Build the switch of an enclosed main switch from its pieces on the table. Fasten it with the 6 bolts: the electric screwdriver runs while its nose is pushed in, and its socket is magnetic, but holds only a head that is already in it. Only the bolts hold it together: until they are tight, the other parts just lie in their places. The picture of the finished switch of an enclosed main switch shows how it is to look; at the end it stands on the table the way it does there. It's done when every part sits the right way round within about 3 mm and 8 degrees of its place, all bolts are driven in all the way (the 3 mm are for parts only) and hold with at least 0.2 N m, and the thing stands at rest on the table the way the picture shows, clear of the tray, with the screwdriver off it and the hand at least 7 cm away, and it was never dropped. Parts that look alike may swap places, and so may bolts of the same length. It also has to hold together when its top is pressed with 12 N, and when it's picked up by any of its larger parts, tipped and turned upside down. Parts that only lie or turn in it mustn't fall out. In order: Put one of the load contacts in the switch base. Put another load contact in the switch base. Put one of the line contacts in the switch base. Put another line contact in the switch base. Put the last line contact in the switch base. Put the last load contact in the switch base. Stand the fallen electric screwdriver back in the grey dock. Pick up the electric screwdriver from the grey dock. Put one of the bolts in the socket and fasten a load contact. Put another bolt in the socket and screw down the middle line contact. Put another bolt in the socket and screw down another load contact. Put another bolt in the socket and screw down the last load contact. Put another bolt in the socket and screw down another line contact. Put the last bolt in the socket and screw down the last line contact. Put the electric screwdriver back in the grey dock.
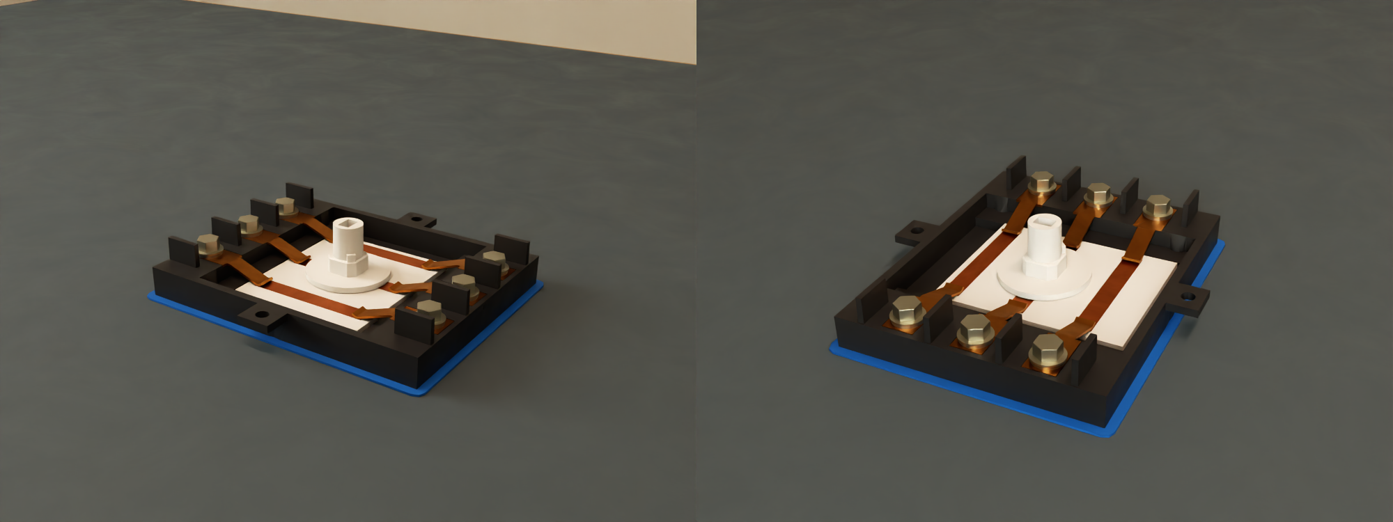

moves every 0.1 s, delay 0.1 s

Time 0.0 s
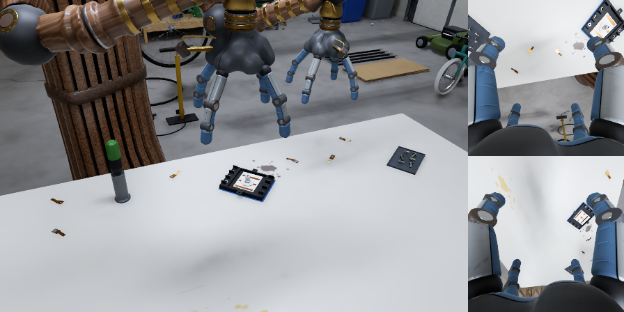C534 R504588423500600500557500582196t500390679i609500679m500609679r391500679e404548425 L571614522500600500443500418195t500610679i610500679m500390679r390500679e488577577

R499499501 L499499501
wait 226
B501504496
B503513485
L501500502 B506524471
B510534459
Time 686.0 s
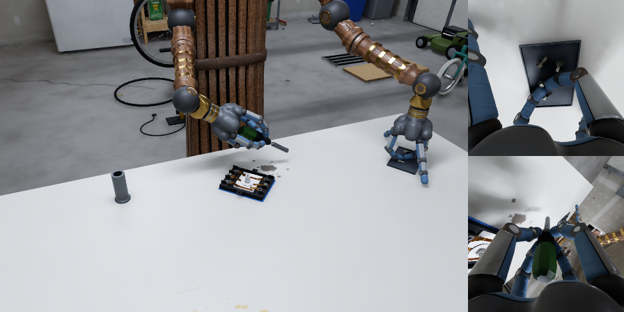C534 R524657514583555512556418486027t500477678i525499678m500523678r478500679e454584603 L654683521500600501600500508000t500509664i646500658m500489664r354500658e593577598

Lt500499498m500503497
Lt500498496i497500503m500505494r503500502
Li495500505r505500504
Lt500496497i493500506m500506496r506500505
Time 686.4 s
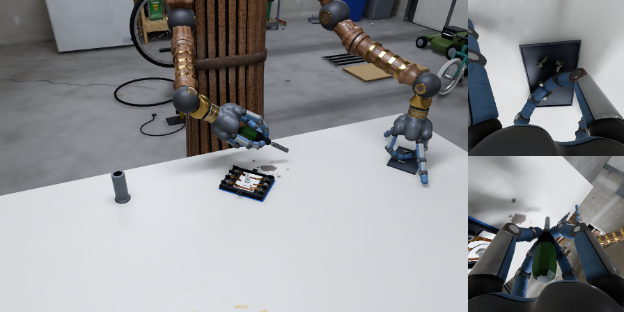C534 R524657514583555512556418486027t500477678i525499678m500523678r478500679e454584603 L654683521500600501600500508000t500509662i644500660m500490662r359500662e593577598

Lt500495498i494500505r503500502
Li495500504m500507497r502500501
Lt500494496i496500503m500508495r502500501
Rm501464476 Li496500503m500509494r501500501
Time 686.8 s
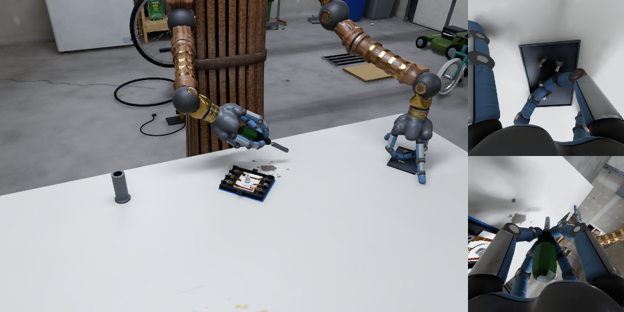C534 R524657514583555512556418486027t500477678i525499678m500523678r478500679e454584603 L654683521500600500600500508000t500509663i635500667m500490663r367500668e593577598

Lt500494495i496500503r501500501
L499498502i497500502r502500501
Rr538500473 L499494501i497500502
L500487501r503500502
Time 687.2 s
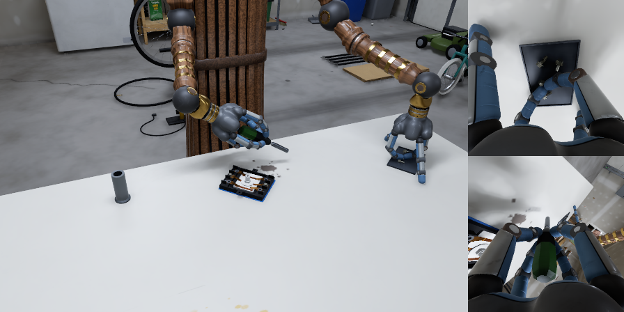C534 R524657514583555512556419486027t500477678i525499678m500523678r478500679e454584603 L654682521500600500600500508000t500508663i630500670m500491663r370500670e592577598

L500481501i498500501r505500503
L500481501r506500503
Rt501527483 L500484501i498500501r504500502
Rt501527483i462500474 L500491501i496500502r504500502
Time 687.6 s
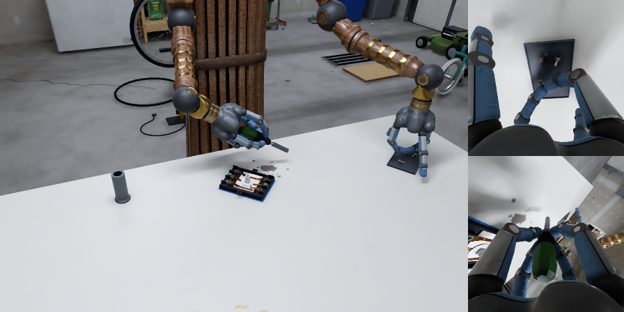C534 R524657514583555512556418486027t500477678i525499678m500523678r478500679e454584603 L654674522500600500600500508000t500508663i628500671m500491663r376500673e591578600

Rt501527483 Li496500502r505500502
Rt501527483 Li496500502
Rt501527483 Li496500502r505500502
Rt501527483 Li496500502r505500502
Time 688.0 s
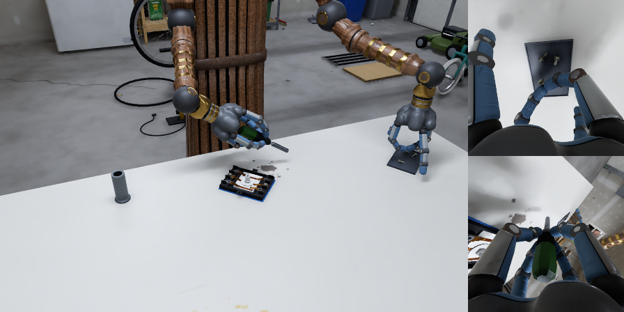C534 R524657514583555512556419486027t500477678i525499678m500523678r478500679e454584603 L655674522500600501600500508000t500508663i623500674m500491663r381500676e591578600

Rt501527483 Li496500502
Rt501527483 Li496500502
Rt501527483
Rt501527483m500464476 Li497500501
Rt501527483
Rt501527483
Rt501527483 Li499500500
Rt501527483
Rt501527483
Rt501527483
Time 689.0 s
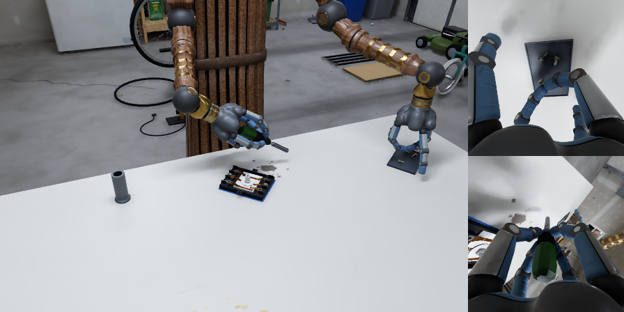C534 R524657514583555512556419486027t500477678i525499678m500523678r478500679e454584603 L655674522500600501600500508000t500508663i616500677m500491663r384500677e591578600

Rt501527483
Rt501527483
Rt501527483
Rt501527483
Rt501527483
Rt501527483
Rt501527483
Rt501527483
Rt501527483
Rt501527483
Rt501527483 L497498501500498500500
Rt501527483 L491498502500492500500
R499498500t501527483 L483499504500485500500
Rt501527483 L471500506500475500500
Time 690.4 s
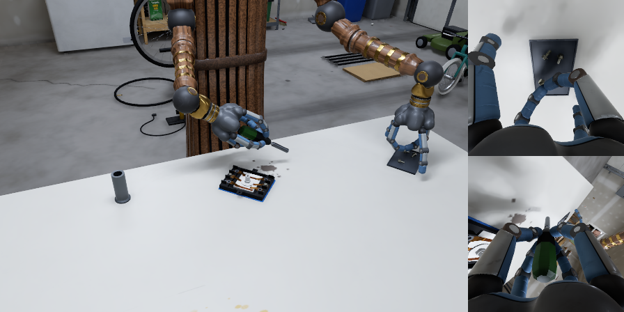C534 R525657514583555512556419486027t500477678i525499678m500523678r478500679e454584603 L651674522500600501598500520000t500508663i616500677m500491663r384500677e588579602

R498498501t501527483 L462500507500467499500
R498498501t501527483 L458501509500463499500
Rt501527483 L457501508500462500500
Rt501527483 L458501507500462501500
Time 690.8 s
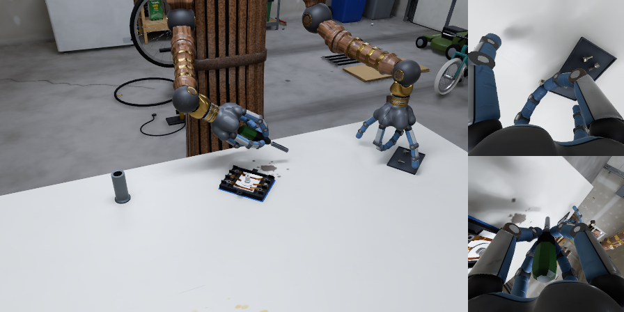C534 R524657514583555512556418486027t500477678i525499678m500523678r478500679e454584603 L633674525501600500572499569000t500508663i616500677m500491663r384500677e578583612

Rt501527483 L459501506500462501500
Rt501527483 L459502506500463501500
Rt501527483 L458502507500464501500
Rt501527483 L459503508500465500500
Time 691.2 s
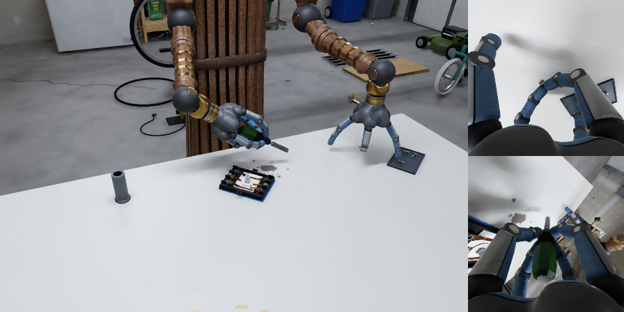C534 R524657514583555512556418486027t500477678i525499678m500523678r478500679e454584603 L614675528500600500522500597000t500508663i616500677m500491663r384500677e571585620

Rt501527483 L462504508500466500500
Rt501527483 L471508505500474501500
Rt501527483m500465477 L482512503500484501500
Rt501527483 L491512501500492501500
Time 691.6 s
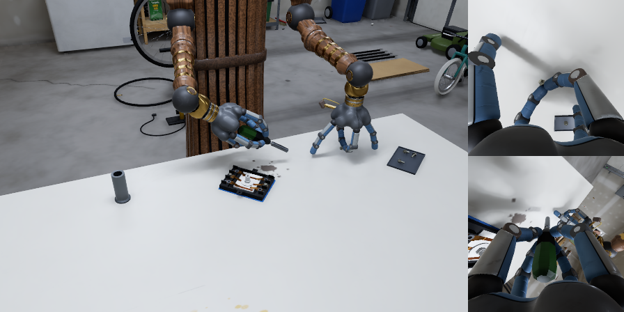C534 R524657514583555512556418486027t500477678i525499678m500523678r478500679e454584603 L601679530501600501482499598000t500508663i616500677m500491663r384500677e568585625

Rt501527483 L497510501
Rt501527483 L500506500499500500500
Rt501527483 L501504501t500495496m500508494
Rt501527483 Lt500498499m500503498
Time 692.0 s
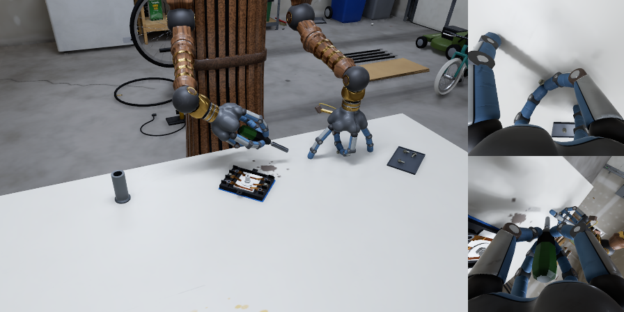C534 R524657514583555512556418486027t500477678i525499678m500523678r478500679e454584603 L601681530500600500480500598000t500508663i617501676m500491663r384501677e568585625

Rt501527483 L500505501t500501500m500499500r500499500
Rt501527483
Rt501527483 L500504502t500502500m500498500
Rt501527483 Lt500503500m500497500
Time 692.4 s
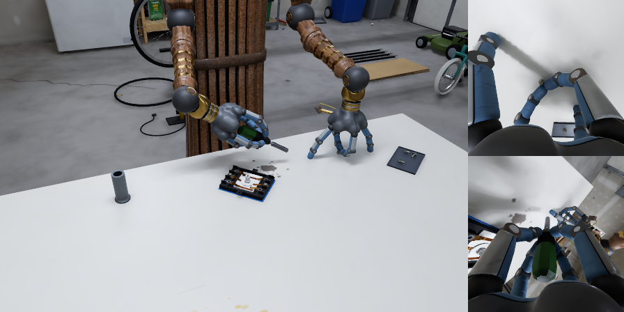C534 R524657514583555512556418486027t500477678i525499678m500523678r478500679e454584602 L601681530500600500480500598000t500509663i617501676m500490663r384502676e568585625

Rt501527483
Rt501527483
Rt501527483 Lt500501500
Rt501527483 Lt500502500i498498501m500498500
Rt501527483 Lr501498501
Rt501527483
Rt501527483 Lt500501500i500498501m500499500r499498500
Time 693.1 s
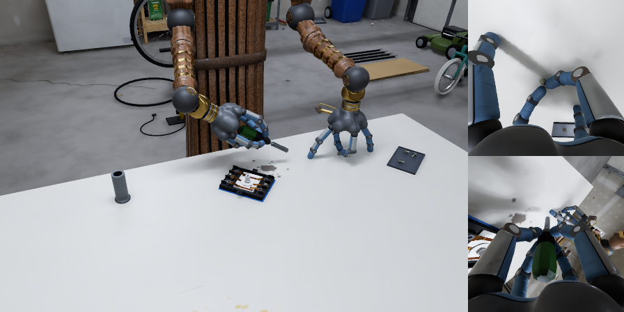C534 R524657514583555512556418486027t500477678i525499678m500523678r478500679e454584602 L601681530500600500480500598008t500514663i617501676m500486663r384501677e568585625

Rt501527483 Lt500502500i512498494m500498500r485497492
Rt501527483 L501504501t500502500i522498487r484497491
Rt501527483 Li522498486r471497481
Rt501527483 Lt500501500i517499488m500499500r479499485
Rt501527483 L499498501t500502500i513500490m500498500r483501486
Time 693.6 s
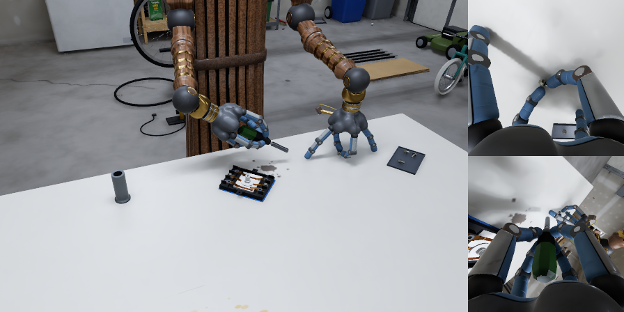C534 R524657513583555512556419486027t500477678i525499678m500523678r478500679e454584603 L601683530500600500480500598012t500516663i637499665m500484663r363498665e568585625

Rt501527483 L499495501i508501494m500499500r494502495
Rt501527483 L500491501t500503500m500497500r499502499
Rt501527483 L501488500500498500500t500501500m500499500
R500499501t501527483 L502488501500492500500t500505500m500495500
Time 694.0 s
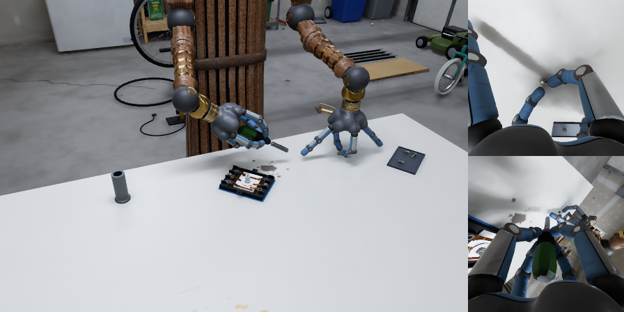C534 R524657514583555512556418486027t500477678i525499678m500523678r478500679e454584603 L601680530500600500480500598016t500518663i646500657m500482663r353500656e567585625

R502499501t501527483 L505489502500484500500t500501500m500498500
R507499502t501527483 L508492504500474500500t500506500m500493500
R514499504t501527483 L511494505500466500500t500501500m500498500
R524501506t501527483 L513496506500462500500t500506500m500493500
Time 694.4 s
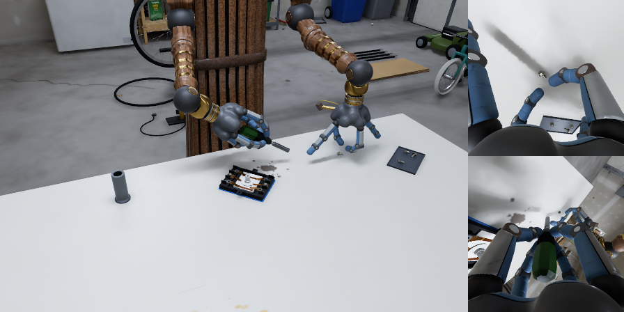C534 R527657514583555513556418486027t500477678i525499678m500523678r478500679e454584603 L604676530500600500450500587025t500522663i646500657m500478663r354500657e567585626

R533502508t501527483 L513497506500460500500t500501499m500499500
R536502509t501527483e505500499 L512497505500460500500t500507500m500494500
R536502510t501527483 L513496505500460500500t500501500m500499500
R536502509t501527483 L513497505500461500500t500507500m500493500
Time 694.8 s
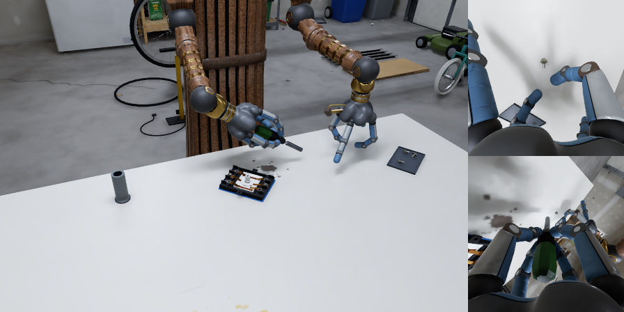C534 R541658517583555513556419486027t500477678i525499678m500523678r478500679e455584602 L609674532500600500409500541034t500527663i646500657m500474663r354500657e568585626

R536502508t501527483m501465477 L512498505500462500500t500501500m500498500
R535501507t501527483 L510498504500468500500t500506500m500493501
R535501508t501527483 L507498503500477500500t500507505m500490508
R531501507t501527483 L504498502500487500500t500513514m500489512
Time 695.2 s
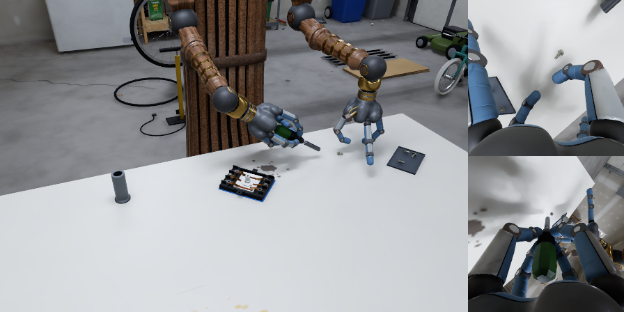C534 R558660521582555513556419486027t500477678i525499678m500523678r478500679e456585598 L615674534500600500401500488043t500532663i646500657m500469663r354500657e568585626

R524501505t501527483 L501499501500495500500m500491511
R514500504t501527483m500465477 Lt500506508m500494508
R505498502t501527483 Lt500503503
R501498501t501527483 Lt500501501m500498502
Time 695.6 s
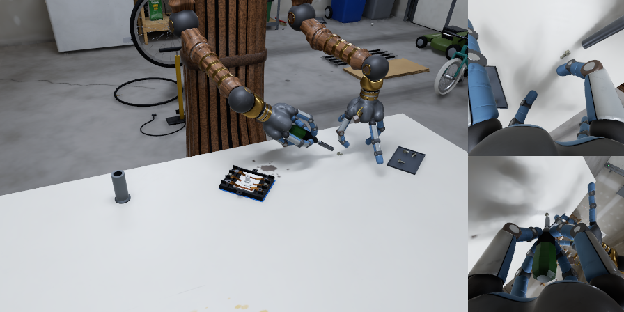C534 R567661523583555513556419486027t500477678i525499678m500523678r478500679e456585596 L616674534500600500402500480067t500543677i646500657m500457676r354500657e569585625

Rt501527483 Lt500500499
Rt501527483
Rt501527483 Lt500501500
Rt501527483
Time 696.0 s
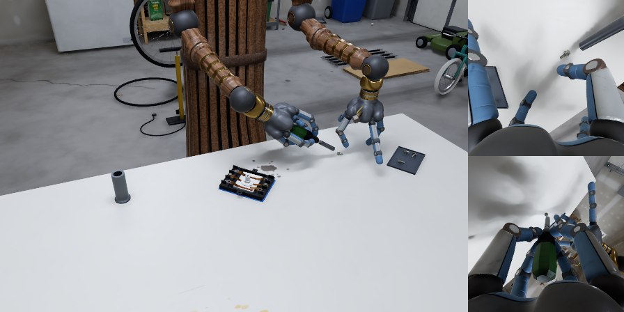C534 R567661522583555512556419486027t500477678i525499678m500523678r478500679e456585596 L616674534500600500402500480069t500544677i646500657m500456677r354500657e569585625

Rt501527482
Rt501527482
Rt501527483
Rt501527483
Rt501527483r538499473
Rt501527483
Rt501527483
Rt501527483
Rt501527483
Rt501527483
Rt501527483
Rt501527483
Rt501527483
Rt501527483
Rt501527483
Rt501527483
Rt501527483
Rt501527483
Rt501527483
Rt501527483
Rt501527483
Rt501527483
Rt501527483
Rt501527483
Rt501527483
Rt501527483
Rt501527483
Rt501527483
Rt501527483
Rt501527483
Rt501527483
Rt501527483
Rt501527482
Rt501527482
Rt501527482
Rt501527483
Rt501527483
Rt501527483
Rt501527482
Rt501527482
Rt501527482
Rt501527482
Rt501527483
Rt501527483
Rt501527482r538500473
Rt501527482
Rt501527482 L499500500
R500500501t501527483 L497501499
R502501501t501527483 L495504496
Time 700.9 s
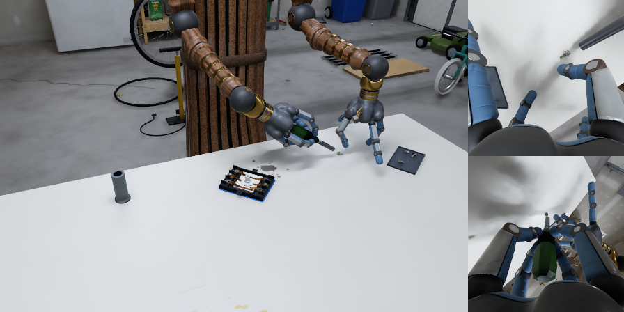C534 R567661522583555512556419486027t500477678i525499678m500523678r478500679e457585596 L615674534500600500402500480069t500545677i646500657m500456677r354500657e569585625

R503502501500501501500t501527483 L494506494500501499500
R503502501t501527482 L494506495
R504502502499500501500t501527482 L495506497499501500500
R504503502499500501500t501527482 L497505499
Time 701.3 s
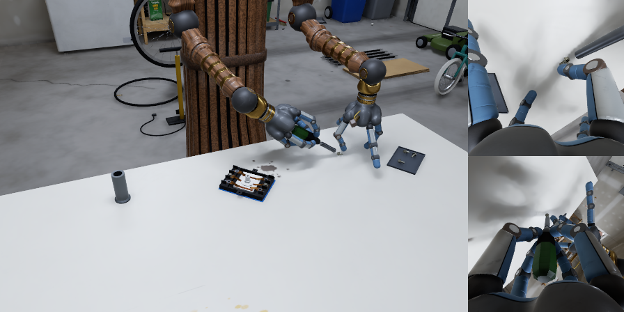C534 R569662523582556512557419486027t500477678i525499678m500523678r478500679e457585595 L613677531500600500402500482069t500545677i646500657m500456677r354500657e569585624

R503503502500501501500t501527483 L499503501
R503502502500501501500t501527483 L499502501
R504502502t501527482 L499501501
R504501502500500501500t501527482 L499501501
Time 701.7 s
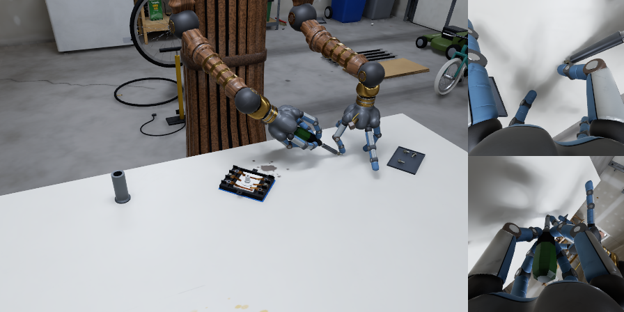C534 R571664523581557511558420486027t500477678i525499678m500523678r478500679e457585594 L613678531500600500402500482069t500544677i646500657m500456677r354500657e569585624

R503499501t501527482
R502498501502502501500t501527482
R502499501506504501500t501527482
R501499501511508501500t501527483
